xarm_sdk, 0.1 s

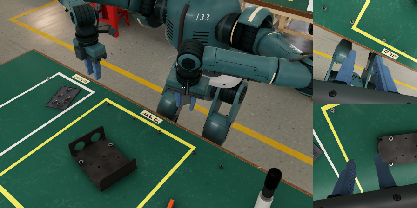R 429 -163 271, -1 -1 -100, 10 99 -1, 32. L 366 166 260, -18 -14 -97, 30 -95 8, 30. Base. Camera 964 535 867, -59 -47 -65, -62 79 -1
right.set_servo_cartesian([429.3, -162.7, 271.0, -179.5, -0.4, 174.2])
right.set_gripper_position(246)
left.set_servo_cartesian([365.7, 165.9, 260.4, 175.2, 12.2, 16.7])
left.set_gripper_position(232)
base.move(0.0, 0.0, 0.0)

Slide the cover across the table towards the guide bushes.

right.set_servo_cartesian([446.3, -153.0, 227.9, -179.8, 0.0, 172.7])
left.set_servo_cartesian([357.0, 172.5, 213.4, 175.1, 16.3, 21.7])
base.move(-0.1, 0.0, 0.0)
